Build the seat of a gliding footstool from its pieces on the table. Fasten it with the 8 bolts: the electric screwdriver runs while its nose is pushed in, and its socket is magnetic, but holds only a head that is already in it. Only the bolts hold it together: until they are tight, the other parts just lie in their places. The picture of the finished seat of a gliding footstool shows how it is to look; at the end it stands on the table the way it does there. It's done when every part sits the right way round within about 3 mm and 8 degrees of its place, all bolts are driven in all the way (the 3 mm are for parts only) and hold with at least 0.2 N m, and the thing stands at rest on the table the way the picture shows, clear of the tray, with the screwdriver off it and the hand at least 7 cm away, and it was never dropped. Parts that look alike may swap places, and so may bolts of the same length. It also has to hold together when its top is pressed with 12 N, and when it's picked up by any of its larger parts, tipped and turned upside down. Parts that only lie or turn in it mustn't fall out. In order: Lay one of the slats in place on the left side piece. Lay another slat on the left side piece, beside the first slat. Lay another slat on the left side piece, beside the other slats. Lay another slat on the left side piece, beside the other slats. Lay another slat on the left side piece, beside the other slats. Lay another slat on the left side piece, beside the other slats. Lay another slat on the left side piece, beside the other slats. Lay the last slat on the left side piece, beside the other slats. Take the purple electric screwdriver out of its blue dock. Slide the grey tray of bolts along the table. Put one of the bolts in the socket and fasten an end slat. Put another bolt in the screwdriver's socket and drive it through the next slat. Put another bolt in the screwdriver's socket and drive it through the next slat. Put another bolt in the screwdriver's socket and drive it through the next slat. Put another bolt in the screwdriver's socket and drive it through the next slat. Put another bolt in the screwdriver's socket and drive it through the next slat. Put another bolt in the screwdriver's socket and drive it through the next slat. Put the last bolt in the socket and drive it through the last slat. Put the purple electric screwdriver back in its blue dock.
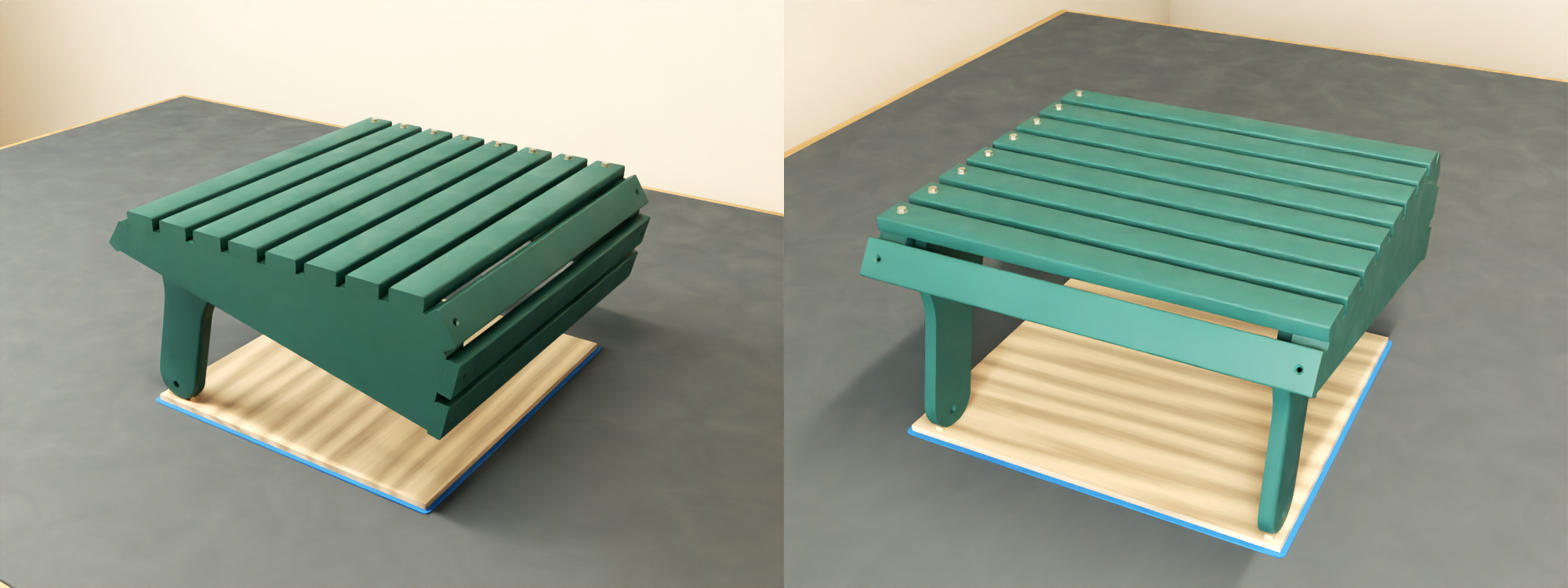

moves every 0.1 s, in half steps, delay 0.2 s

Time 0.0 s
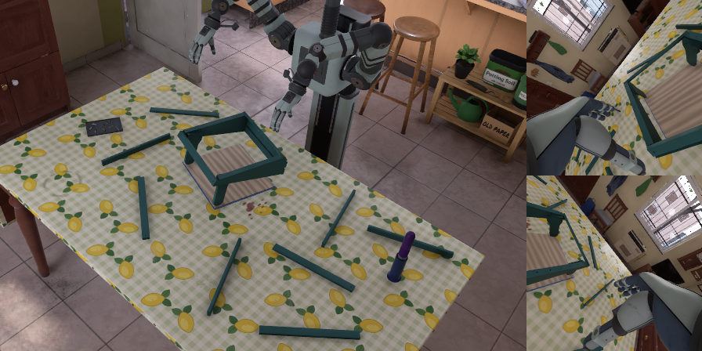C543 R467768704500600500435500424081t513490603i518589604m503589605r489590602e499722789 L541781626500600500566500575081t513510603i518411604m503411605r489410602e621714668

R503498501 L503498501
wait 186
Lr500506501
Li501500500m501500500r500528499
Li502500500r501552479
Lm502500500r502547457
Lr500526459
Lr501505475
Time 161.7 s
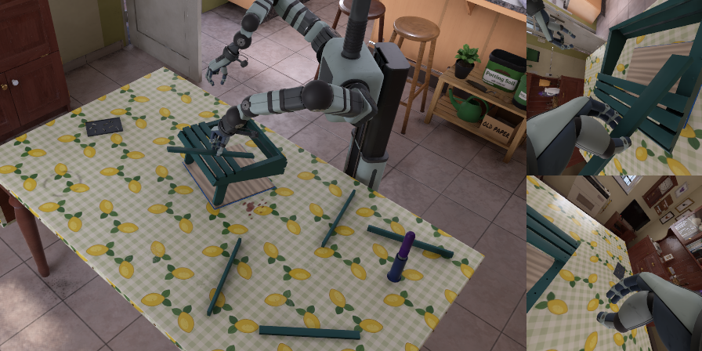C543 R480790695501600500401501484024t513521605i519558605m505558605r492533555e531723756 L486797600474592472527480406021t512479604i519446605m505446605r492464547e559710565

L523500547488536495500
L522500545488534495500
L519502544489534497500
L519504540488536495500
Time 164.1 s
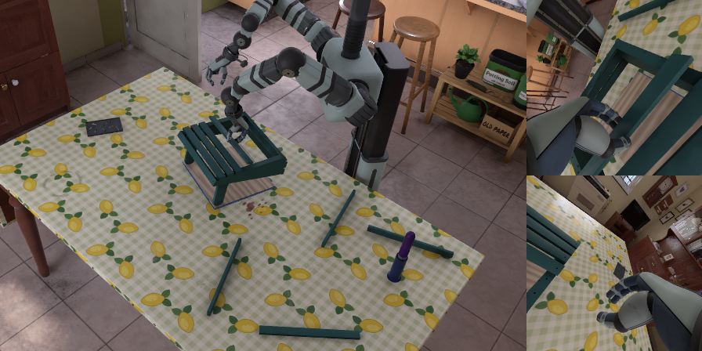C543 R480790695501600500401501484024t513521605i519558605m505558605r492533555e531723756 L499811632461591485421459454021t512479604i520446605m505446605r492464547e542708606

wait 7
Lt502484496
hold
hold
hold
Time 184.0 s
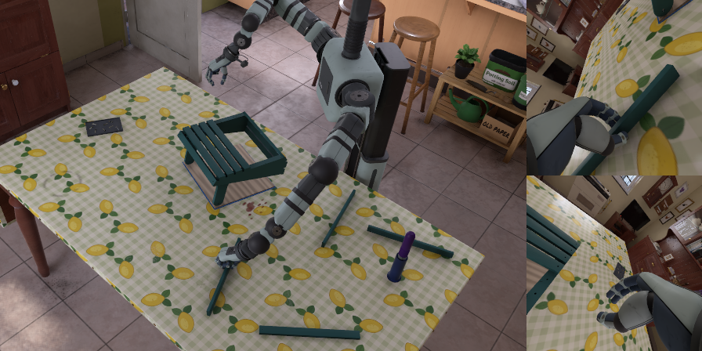C543 R480789694501600500401501484024t513521605i519558605m505558605r492533555e531723756 L501854520500600500596500472017t513474603i520444605m505444604r492466555e570763545

Lt499499501i500503500m500504500
Lt499497500i500505500m500505500
Lt500496500i500505500m500505500
Lt500496500i500504500m500505500
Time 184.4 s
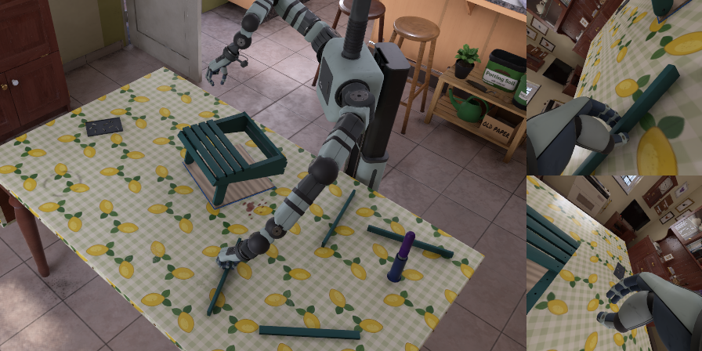C543 R480789694501600500401501484024t513521605i519558605m505558605r492533555e531723756 L501854520500600500596500472013t513472604i520447605m505447605r492466556e570763545

Lt500498499i500501499m500502499
Lt501490496i499504498m500504497r500500498
Lt502482493i499508497m499508496
Lt502480492i499509497m499509496r500500497
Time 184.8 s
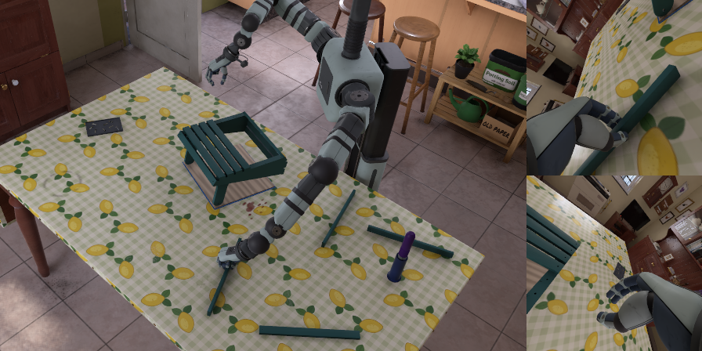C543 R480790694501600500401501484024t513521605i519558605m505558605r492533555e531723756 L501854520500600500596500472008t512471605i520450606m505450606r492466556e570763545

Li498510496
Lm500510495r500500498
Lr500500498
Lr500500498
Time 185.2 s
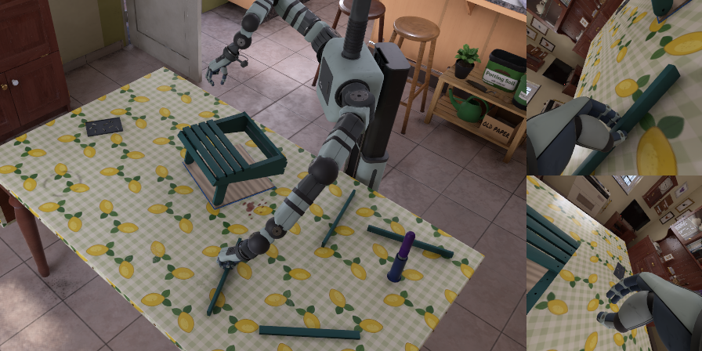C543 R480789694501600500401501484024t513521605i519558605m505558605r492533555e531723756 L501854520500600500596500472005t513469604i520451605m505450605r492466553e570763545

Lr500500498
Lr500500498
Lr500500498
Lr500499498
hold
Lr500499499
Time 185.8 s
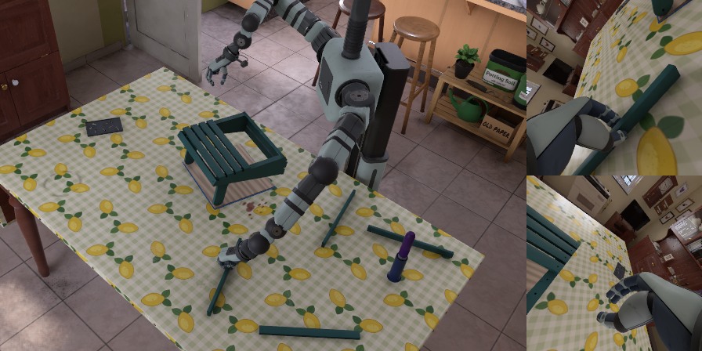C543 R480789694501600500401501484024t513521605i519558605m505558605r492533555e531723756 L501854520500600500596500472005t512469604i519451605m506451605r492466549e570763545

Lr500499499
hold
Li499509497r500499499
hold
hold
hold
hold
hold
Lt503481492
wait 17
Rt500498500i500502500m500502500 L502492504
Rt500496500i500504500m500504500 L502476504
Rt500498500i500502500m500501500 L502458504t502482493
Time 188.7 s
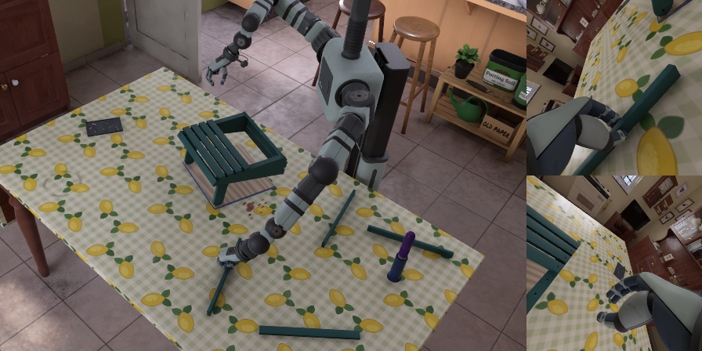C543 R480789694501600500401501484024t513521605i519558605m505558605r492533555e531723756 L501854520500600500596500472005t513469604i519451605m506451605r492464547e570763545

Rt500496500i500504500m500503500 L504438503
Rt500499500i500501500m500501500 L501424506504500500500
Rt500496500i500504500m500505500 L495420516515494503500e526460486
Rt500499500i500501500m500501500 L491424530527488504500
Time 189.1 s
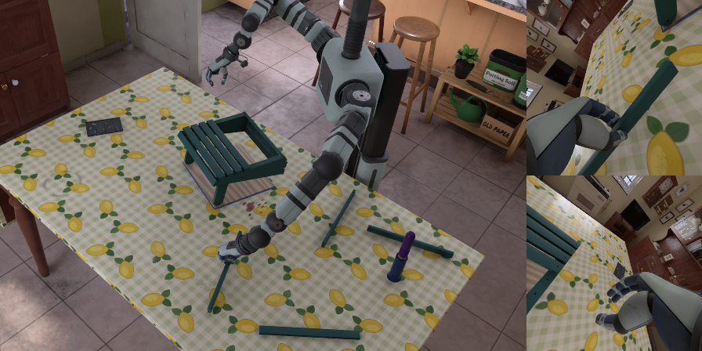C543 R480789694501600500401501484032t513517605i519562605m505561605r492533555e531723756 L501845520500600500596500472005t513469604i519451605m506451605r492464547e572756543

Rt500496500i500504500m500504500 L489430542531486504500
R501492502t500493500i500506500m500506500 L485432551534484504500
R504480503498500501500t500493500i500507500m500507500 L483436561534482504500
R503468501494500501500 L478434569532482505500
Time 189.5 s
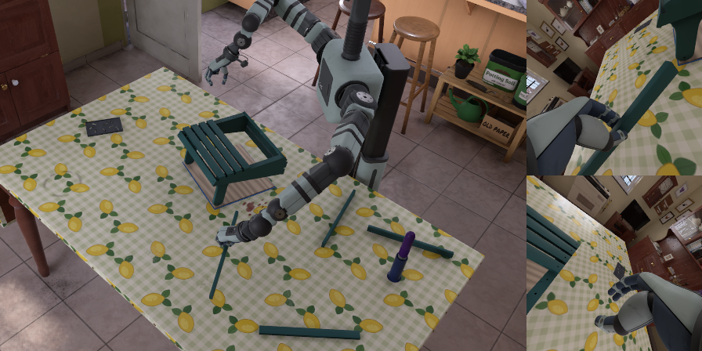C543 R480789694501600500401501484038t512514605i520565605m505565606r492533555e531724756 L498830527496598519598507481005t513469604i519451605m506451605r492464547e578749540

R504464498484500504500 L474430573533484507500
R503466496475500504500 L472430574533482507500
R504472495469498505500 L473432576531482506500
R504476491463500507500 L473432576531482506500
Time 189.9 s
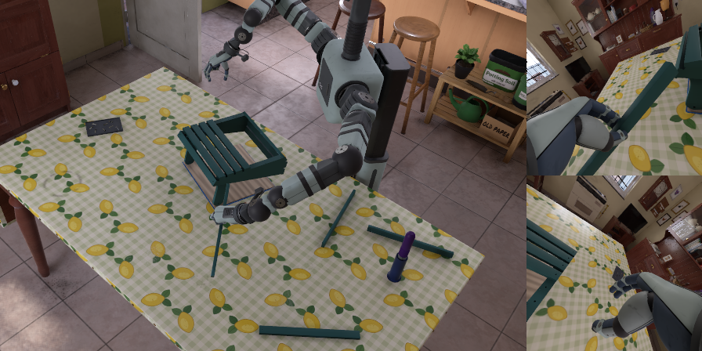C543 R480783693499600493401498484050t512509605i520571605m505571606r492533555e534723758 L493816541489590541599514496005t513469604i519451605m506451605r492464547e584746538

R503478489461500507500 L472432574531482506500m498509496
R503478485462502505500 L472432574529482507500i499508497
R503478480462502505500 L470432575526482506500m499509496
R503478476462504505500 L466432573526482506500
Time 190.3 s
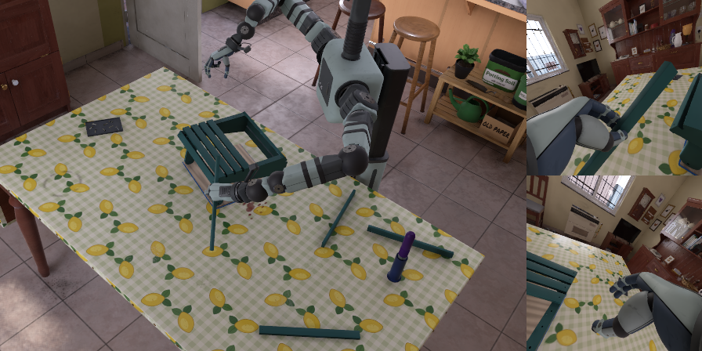C543 R480778690495594467402490485050t512508605i520571605m505571606r492533555e540729768 L486802558479579558598517513005t513469604i519451605m505451605r492464547e588745538

R503478471462504505500 L464430572529482507500m500508496e483498502
R504478469462504502500 L463430570529482507500
R502478465462506502500e499524507 L465434569527482508500m500509496
R501480461462508502500 L465434571528482510500
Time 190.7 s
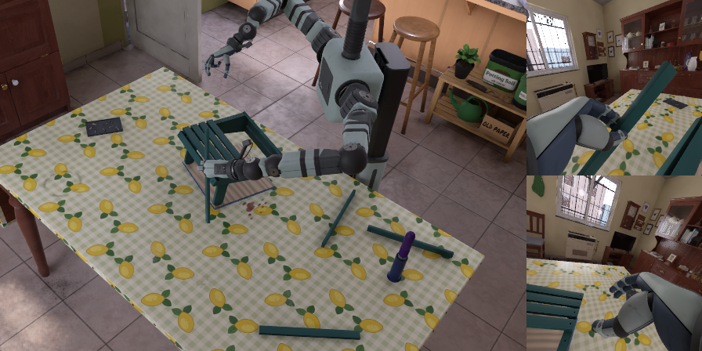C543 R480773684492582443402484491050t512508605i520571605m505571606r492533555e543734773 L479787573467564569594517529005t513469604i520451605m505451605r492464547e587744538

R499476460462510502500 L465432571528480510500i499509497
R497474456462510502500 L464432572528478510500
R496476454462512502500 L464430572530478509500
R494478451464514501500 L465430569531480511500i498508497
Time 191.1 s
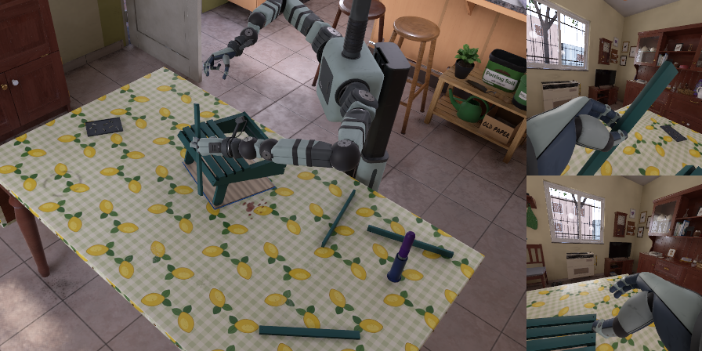C543 R480769676487567426402482501050t512508605i520571605m505571606r492533555e543738774 L471775586455550574589516543005t513469604i520451605m506451605r492464547e582742539

R490478444466514500500 L467430565529480512500
R487476439466516500500 L469434560529478512500
R486476437466520500500 L472438554529478512500
R486476437467522502500 L475446550529478512500
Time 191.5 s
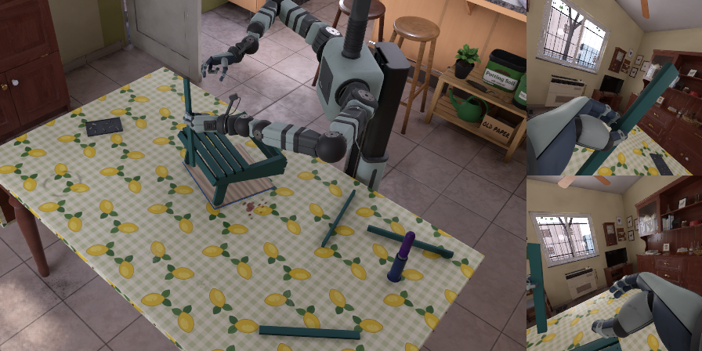C543 R477763663479543412403484516050t512508605i520571605m505571606r492533555e537740769 L462758602439527575579510561005t513469604i520451605m506451605r492464547e572739544

R481478435470524503500 L480452543527480513500
R474480435471526502500 L483462536525482512500
R469480435474526503500 L487468530521484509500
R470482436477528503500 L488470525517488507500t502483493
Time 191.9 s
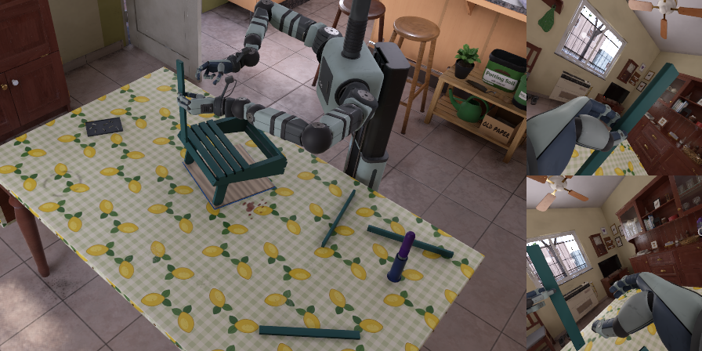C543 R472758650464522410407489535050t512508605i520571605m505571606r492533555e525741756 L456747611427507568568502573005t513469604i520451605m506451605r492464547e562736550

R472486440480528506500e463516402 L489472522512492505500
R472490444485526506500 L492478518507494505500
R471494450488520504500 L498486513
R471494454493512504500
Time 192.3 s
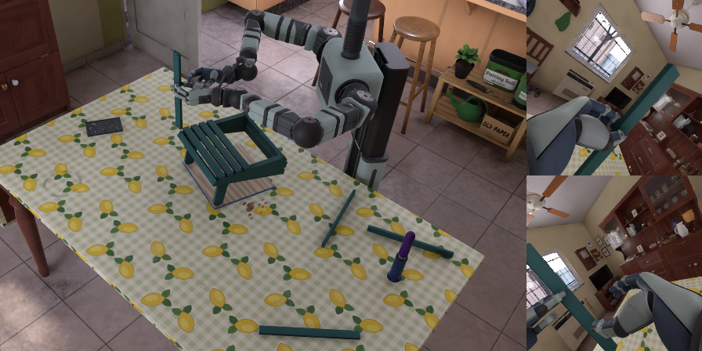C543 R465754637446507416416494553050t512508605i520571605m505571606r492533555e516743736 L453741616422496562563496578005t513469604i520451605m506451605r492464547e555736555

R476498463496506502500
R483498473
R492498489
R499498498
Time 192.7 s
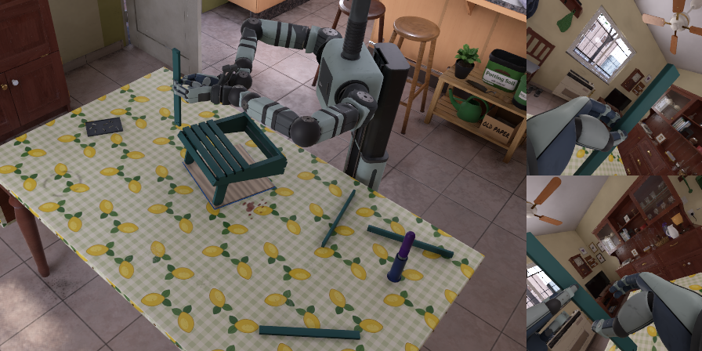C543 R458754628439503421421495560050t512508605i520571605m505571606r492533555e513745722 L453740617421495562562496578005t513469604i520451605m506451605r492464547e554736557

hold
hold
L503498501
hold
Lm499509495
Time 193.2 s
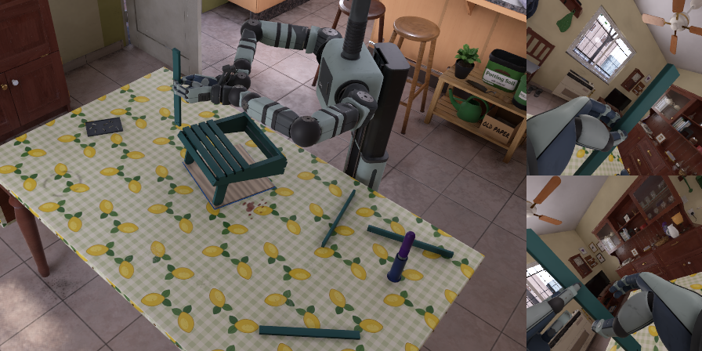C543 R457754627439503420420495560050t512508605i520571605m505571606r492533555e513745720 L453740617422495562562496578005t513469604i520451605m506451605r492464547e554736557

hold
hold
Lm499509496
hold
hold
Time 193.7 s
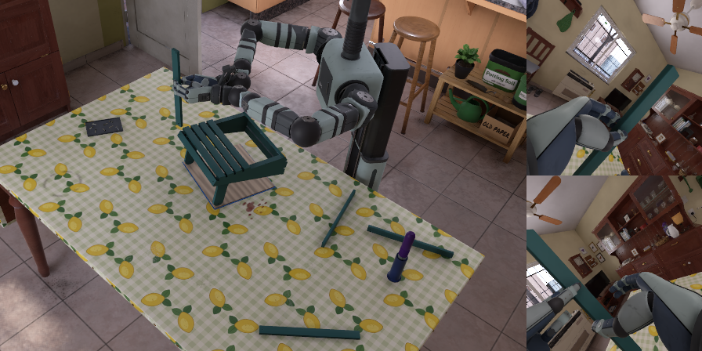C543 R457754627440503420420495560050t512508605i520571605m505571606r492533555e513745720 L453740617421495562562496578005t513469604i520451605m505451605r492464547e554736557

Li499509497
R498496496501502502500
R492494489501504502500
R488494482503504501500
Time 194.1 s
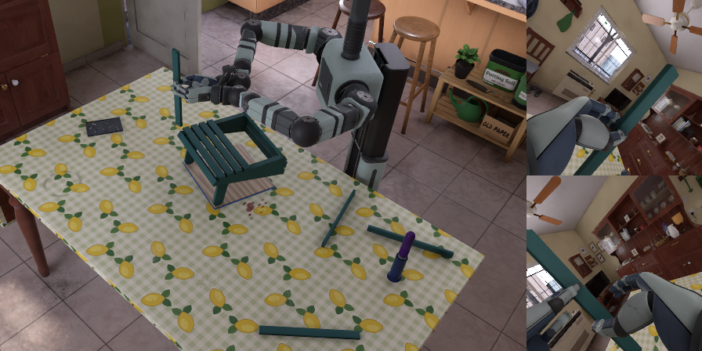C543 R457754626439503420420495560050t512508605i520571605m505571606r492533555e513745720 L453740617421495562562496578005t513469604i520451605m505451605r492464547e554736557

R486494478503504501500i500499500m500499500
R487494480t500501500
R487496484500502500500t500506499i500497500m500497499
R492498489t501511499i500494500m500494499r500500498
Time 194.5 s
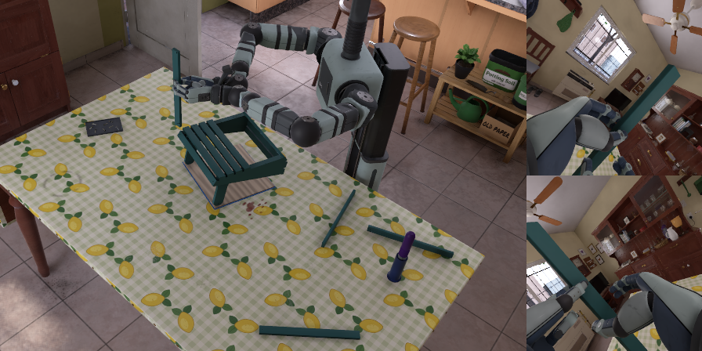C543 R454753622437503422422493563050t512508605i520570605m505570606r492533555e512746715 L452740617421495562562496578005t513469604i521451605m505451605r492464547e554736557

R493500492t501517497i500491499m500491498
R498500496t501516497i500490499m500491498r500500497
Rt499495501i500501500m500501501r500500502
R502498504t499493502i500502501m500502502
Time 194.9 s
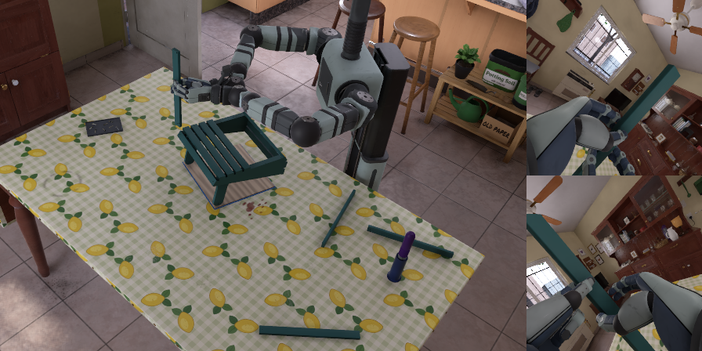C543 R452753619437504423423493563029t513521603i520563605m505563604r492533553e513747711 L453740617421495562562496578005t513469604i521451605m505451605r492464547e554736557

Rt500498501i500500501m500500501
Rt501509498i500494499m500495499r500501499
Rt501515497i500492499m500493498r500500497
Rt501515496i499492498m500492498
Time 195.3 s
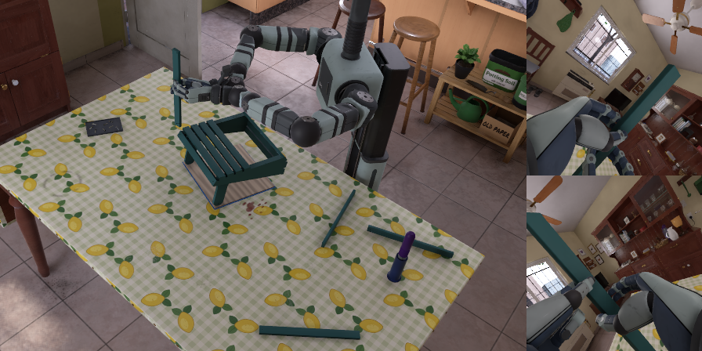C543 R452753619437504423423493563031t513519604i520562605m505563605r492533555e513747711 L453740617421495562562496578005t513469604i521451605m505451605r492464547e554736557

Ri499493499r500500498
Rt501513496i499492498m500493498r500500498 Li498509496
Rr500500498
Rt501514496r500500498
Rr500500498
Rr500500498
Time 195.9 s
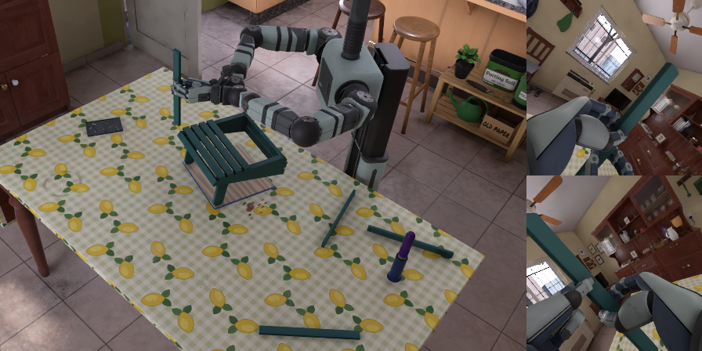C543 R452753619437504423423493563022t513524603i519558605m506559604r492534551e513747711 L452740617421495562562496578005t513469604i520451605m505451605r492464547e554736557

Rr500501498
hold
Rt502514496
Rr500501499
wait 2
Rr500501499 Lt501489496i499505498m500505498
Lt500498500i500501500m500501500
Lt500501500i500499500m500499500
hold
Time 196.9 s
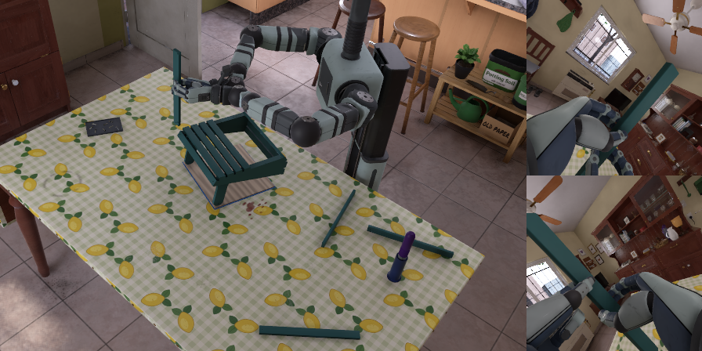C543 R452753619437504423423493563022t513524604i519558605m506559604r492536547e513747711 L453740617421495562562496578006t513469604i520451605m505451605r492464547e554736557

Lt500500499i500499500m500499500
Lt500501500i500499500m500499500
Lt500504500i500496500m500496500
Lt500509500i500492500m500493500r500501503
Lm500493500r500501504
Lr500500505
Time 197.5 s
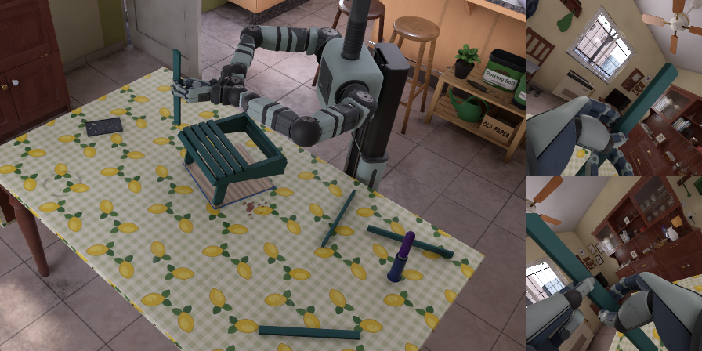C543 R452753619437504423423493563022t513524604i519558605m506559604r492536546e513747711 L453740617421495562562496578011t512472604i521448605m505448606r492464547e554736557

Li499498500r500501505
Lr500501504
L504498500r500501503
L512500496
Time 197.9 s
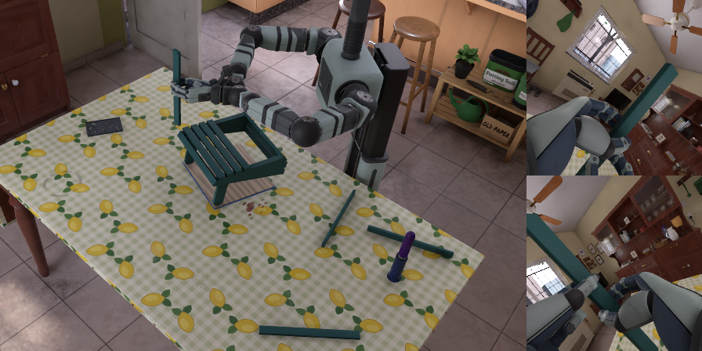C543 R452753619437504423423493563022t513524604i519558605m506559604r492536546e513747711 L453740617421495562562496578026t512480604i520441605m505441606r492465552e554736557

L521500489
L527500483
L530498479
L529498482
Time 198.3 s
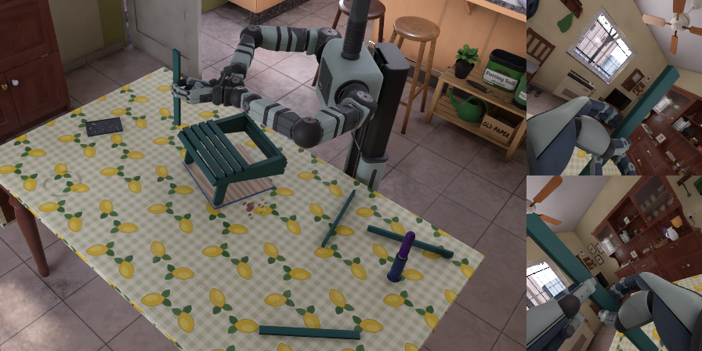C543 R452753619437504423423494563022t513524604i519558605m506559604r492536546e513747711 L454741615421495562562496578027t512480604i520441605m505441606r492466555e556736555

L525500487
L515500494
hold
hold
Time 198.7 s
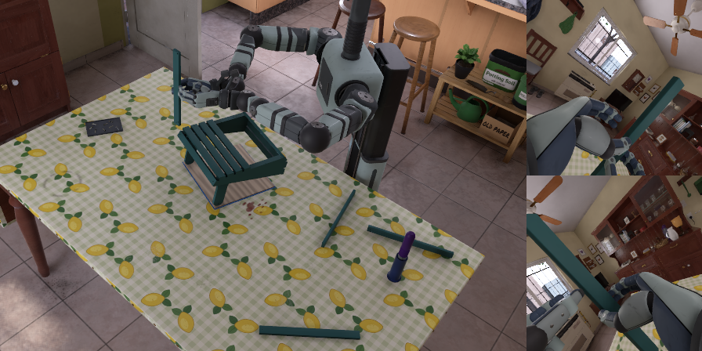C543 R452753619437504423423493563022t513524604i519558605m506559604r492536546e513747711 L459741611421495562562496579027t512480604i520441605m505441606r492466555e561736551

hold
hold
hold
B496499504
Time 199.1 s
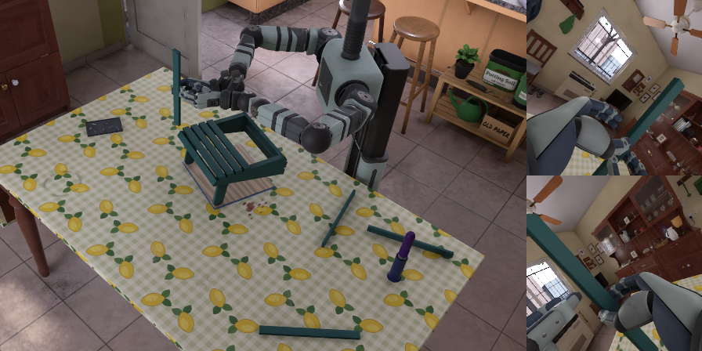C543 R452753619437504423423494563022t513524604i519558605m506559604r492536546e513747711 L460741611421495562562496578027t512480604i520441605m505441606r492466555e561736550

B486497514
B472494528
B459490541
Rm499493499 B449487551
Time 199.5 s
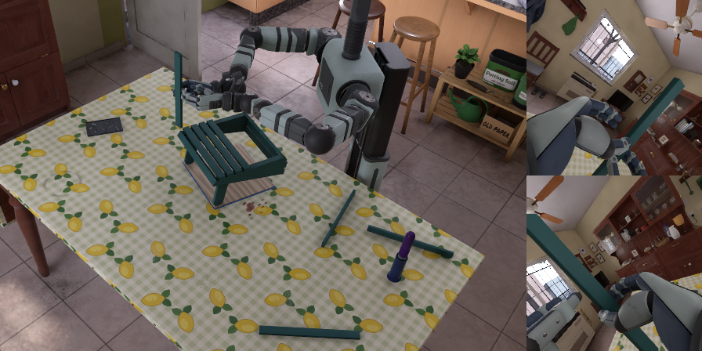C543 R455754616439504421421494561022t513524604i519558605m506559604r492536546e514747710 L463742608420495560560496580027t512480604i520441605m505441606r492466555e565736550

B442485557
B439485560
B440485560
B445486556
